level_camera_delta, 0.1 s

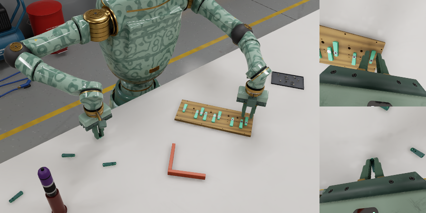R -228 912 821, 1 100 0, -75 0 -66, 11. L 361 904 926, -1 100 -1, 96 0 -27, 21. Base. Camera 1704, 0 68 73, 100 -1 0

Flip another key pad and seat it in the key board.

R516478506506503494497 L493478505496493507500
